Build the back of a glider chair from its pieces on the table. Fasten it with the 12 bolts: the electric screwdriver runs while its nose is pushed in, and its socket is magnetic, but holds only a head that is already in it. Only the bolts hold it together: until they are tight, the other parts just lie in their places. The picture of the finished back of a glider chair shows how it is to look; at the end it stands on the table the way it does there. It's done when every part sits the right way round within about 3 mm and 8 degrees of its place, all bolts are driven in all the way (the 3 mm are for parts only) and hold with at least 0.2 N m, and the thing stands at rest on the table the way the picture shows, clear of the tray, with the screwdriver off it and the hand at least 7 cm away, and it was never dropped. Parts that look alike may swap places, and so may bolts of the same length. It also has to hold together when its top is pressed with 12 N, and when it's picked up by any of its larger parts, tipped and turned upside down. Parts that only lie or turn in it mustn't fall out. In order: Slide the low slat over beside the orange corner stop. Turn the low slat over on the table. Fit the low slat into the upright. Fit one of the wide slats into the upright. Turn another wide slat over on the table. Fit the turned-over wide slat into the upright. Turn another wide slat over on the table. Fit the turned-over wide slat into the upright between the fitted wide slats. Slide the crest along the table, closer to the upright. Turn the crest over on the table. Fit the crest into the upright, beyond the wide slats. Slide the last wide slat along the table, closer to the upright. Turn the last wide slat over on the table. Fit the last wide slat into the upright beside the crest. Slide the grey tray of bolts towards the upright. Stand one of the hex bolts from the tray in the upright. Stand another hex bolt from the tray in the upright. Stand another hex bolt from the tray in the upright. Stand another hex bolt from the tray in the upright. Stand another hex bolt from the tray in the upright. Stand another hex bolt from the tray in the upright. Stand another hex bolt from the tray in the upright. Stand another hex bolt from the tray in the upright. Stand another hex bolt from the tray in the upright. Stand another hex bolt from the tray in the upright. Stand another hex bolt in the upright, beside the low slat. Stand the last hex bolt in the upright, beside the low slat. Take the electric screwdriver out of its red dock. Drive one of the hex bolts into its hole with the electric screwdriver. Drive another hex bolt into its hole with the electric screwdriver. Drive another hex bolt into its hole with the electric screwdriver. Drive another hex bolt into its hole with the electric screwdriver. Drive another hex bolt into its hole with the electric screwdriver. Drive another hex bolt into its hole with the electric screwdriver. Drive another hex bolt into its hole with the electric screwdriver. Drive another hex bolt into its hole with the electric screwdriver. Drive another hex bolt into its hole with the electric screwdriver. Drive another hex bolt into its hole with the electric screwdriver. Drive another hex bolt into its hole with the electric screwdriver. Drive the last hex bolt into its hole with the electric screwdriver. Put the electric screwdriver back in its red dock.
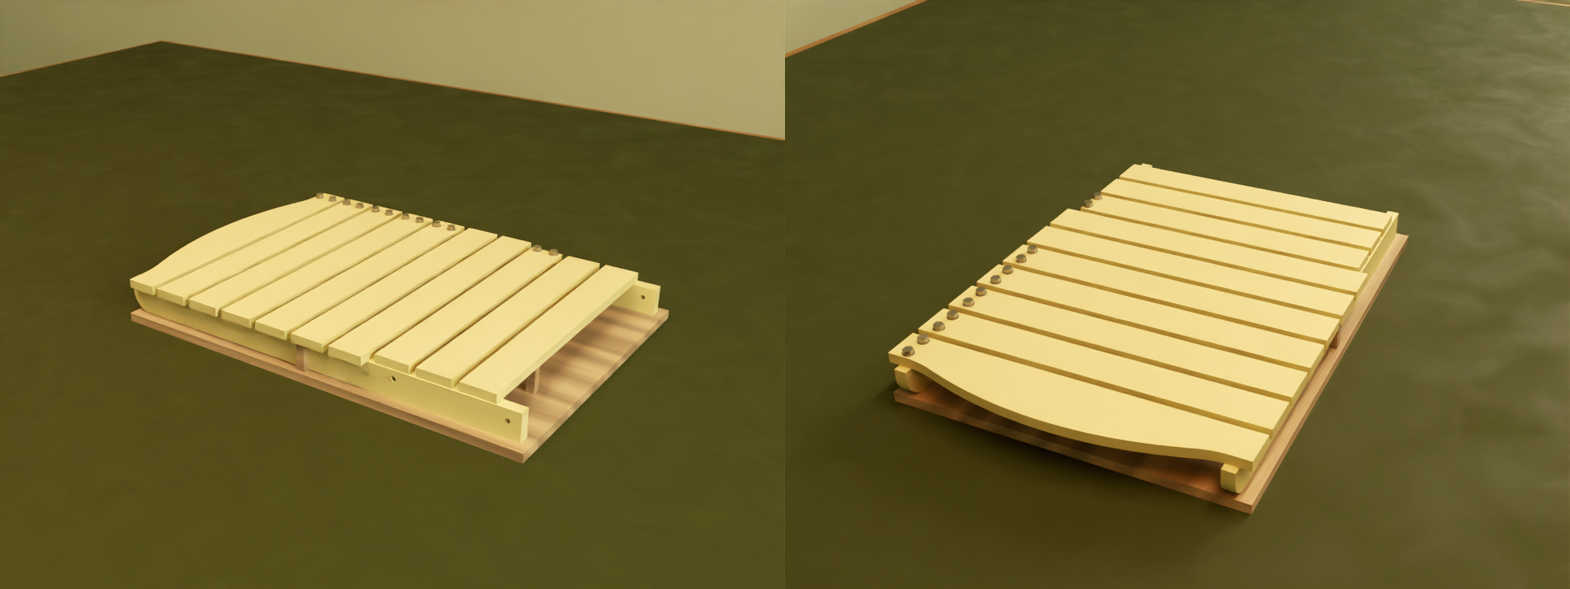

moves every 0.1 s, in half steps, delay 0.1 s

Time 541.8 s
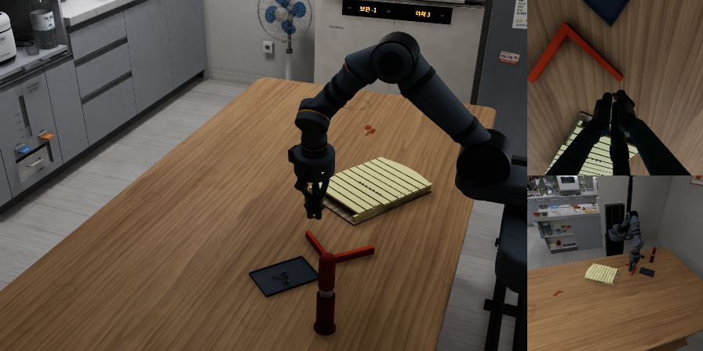C530 R532719589503599515407508465010e570606562

R547500590492464500500
R550502591492466500500
R550502591492466500500
R548502589493464498500
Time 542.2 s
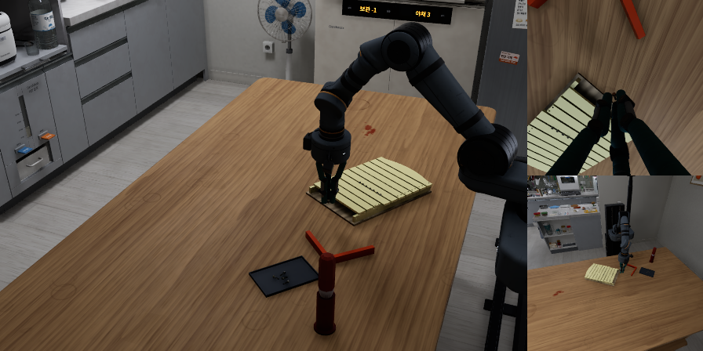C530 R543720609499600509419505442010e579606578

R548502589493464498500
R548500589493464498500
R547500588493464498500
R546504581494466497500
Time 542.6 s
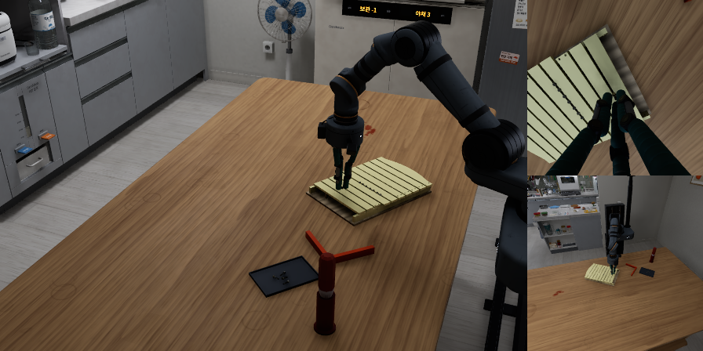C530 R553720628499600503437501422010e587610594

R542510570497472497500
R531512553499480499500
R519510534499486499500
R508504517
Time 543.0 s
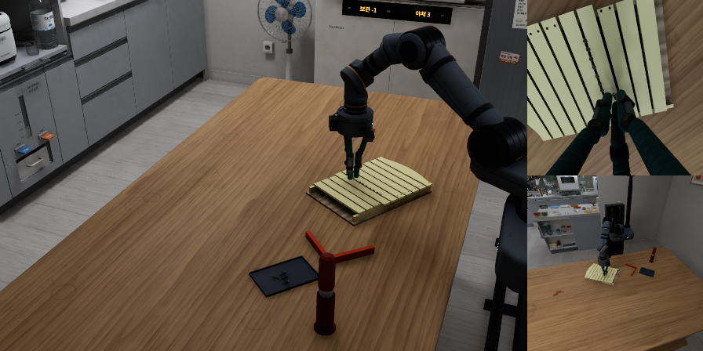C530 R562722643500600499455499411010e593616605

hold
hold
hold
hold
